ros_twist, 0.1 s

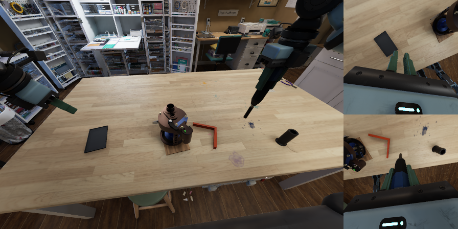R 510 -360 321, -1 -1 -100, 6 -100 0, 32. L 521 296 271, 30 -22 -93, -57 -82 1, 17. Base. Head -6 45. Camera 205 -9 524, 70 -8 -71, -11 -99 0

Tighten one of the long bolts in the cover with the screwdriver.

right_twist: {linear: {x: 0.041, y: 0.203, z: 0.034}, angular: {x: 0.02, y: -0.02, z: 0.23}}
right_gripper: {position: 0.000}
left_twist: {linear: {x: 0.000, y: 0.000, z: 0.000}, angular: {x: 0.00, y: 0.00, z: 0.00}}
left_gripper: {position: 0.016}
cmd_vel: {linear: {x: 0.000, y: 0.000}, angular: {z: 0.00}}
head: {pan: 0.00, tilt: 0.00}
